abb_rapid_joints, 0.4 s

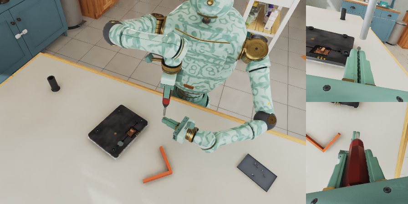R joints 124 17 -81 91 -118 130 110, 482 -37 1063, 0 0 -100, -98 -18 0, 30. L joints 63 32 -67 90 -57 59 -102, 485 -28 874, -20 -97 -10, -98 20 -1, 2. Torso joints 211. Base. Camera 1017 98 1671, -59 -21 -78, -39 92 4
T_ROB_R: MoveAbsJ [123.5,16.6,-81.1,90.6,-117.8,130.3,110.4], vmax, fine, tool0;
T_ROB_R: g_MoveTo 29.6;
T_ROB_L: MoveAbsJ [63.5,31.8,-66.5,90.0,-56.6,59.2,-102.4], vmax, fine, tool0;
T_ROB_L: g_MoveTo 2.1;
Set_torso [211.2];
Set_base [0.0,0.0,0.0];

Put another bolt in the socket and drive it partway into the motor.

T_ROB_R: MoveAbsJ [121.7,16.9,-81.3,91.7,-118.6,128.9,111.7], vmax, fine, tool0;
T_ROB_R: g_MoveTo 19.6;
T_ROB_L: MoveAbsJ [63.5,31.8,-66.5,90.1,-56.6,59.2,-102.3], vmax, fine, tool0;
T_ROB_L: g_MoveTo 4.1;
